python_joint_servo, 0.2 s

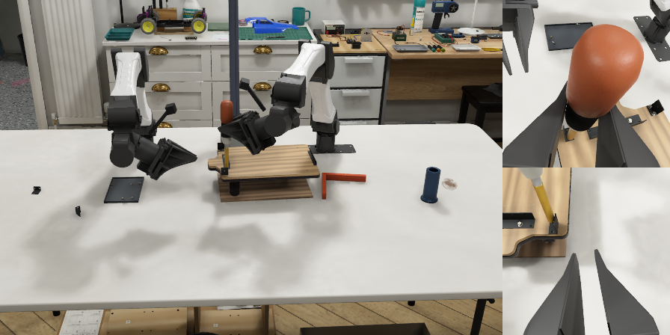R joints 2 33 78 71 33 76, 452 -123 165, -5 84 -55, 97 16 17, 16. L joints 25 32 70 67 28 100, 390 -38 224, -28 -84 -47, -94 34 -4, 30. Camera 1876 -40 835, -90 5 -44, 5 100 0
right.servo_j([0.029, 0.571, 1.363, 1.248, 0.579, 1.321])
right.gripper.move(0.016)
left.servo_j([0.428, 0.554, 1.228, 1.171, 0.494, 1.742])
left.gripper.move(0.030)

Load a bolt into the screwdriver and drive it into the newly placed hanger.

left.servo_j([0.428, 0.559, 1.228, 1.170, 0.494, 1.742])
left.gripper.move(0.020)
